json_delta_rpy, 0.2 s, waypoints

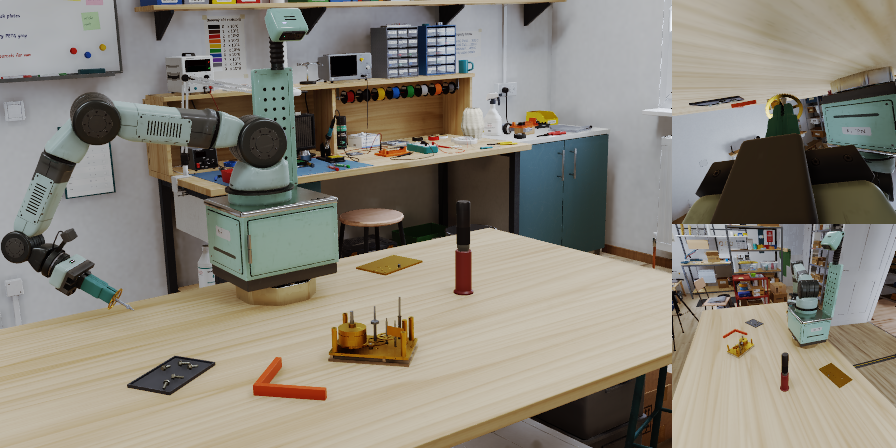R -13 -406 77, 59 63 -50, -72 69 1, 3. Camera 1735 -913 624, -82 52 -23, 54 84 -4

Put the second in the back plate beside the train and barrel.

{"arm": {"position": {"x": 44.8, "y": 10.2, "z": 18.8}, "rotation": {"roll": -1.8, "pitch": 4.8, "yaw": 7.4}, "grip": 0.00}}
